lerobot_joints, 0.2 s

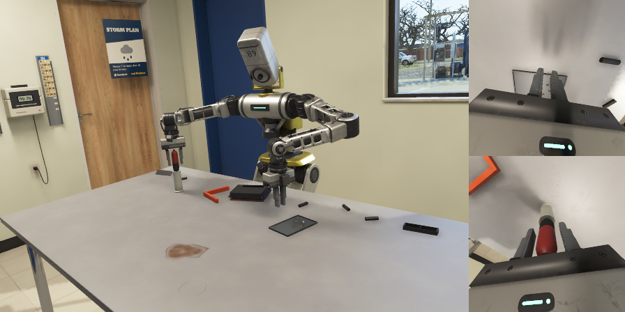R joints 74 57 -72 104 82 -97 -15, 439 -274 148, 0 0 -100, 87 -50 0, 48. L joints 66 65 -77 98 79 -82 -72, 433 347 65, 0 0 -100, -97 25 0, 15. Torso joints 377. Base. Camera 1415 1137 549, -68 -70 -23, -70 71 -9
{"right_j1.pos": 73.7, "right_j2.pos": 57.0, "right_j3.pos": -71.8, "right_j4.pos": 103.5, "right_j5.pos": 82.5, "right_j6.pos": -96.7, "right_j7.pos": -15.4, "right_grip.pos": 43, "left_j1.pos": 66.0, "left_j2.pos": 65.2, "left_j3.pos": -77.4, "left_j4.pos": 98.2, "left_j5.pos": 78.8, "left_j6.pos": -82.1, "left_j7.pos": -72.1, "left_grip.pos": 14, "t1.pos": 377.4, "forward.pos": 0.0, "left.pos": 0.0, "turn_left.pos": 0.0}

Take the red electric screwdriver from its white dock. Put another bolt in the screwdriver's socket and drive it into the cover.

{"right_j1.pos": 73.7, "right_j2.pos": 56.9, "right_j3.pos": -71.7, "right_j4.pos": 103.5, "right_j5.pos": 82.5, "right_j6.pos": -96.7, "right_j7.pos": -15.4, "right_grip.pos": 43, "left_j1.pos": 65.7, "left_j2.pos": 64.3, "left_j3.pos": -75.9, "left_j4.pos": 89.3, "left_j5.pos": 79.7, "left_j6.pos": -81.9, "left_j7.pos": -62.8, "left_grip.pos": 14, "t1.pos": 377.3, "forward.pos": -0.1, "left.pos": 0.0, "turn_left.pos": 0.0}
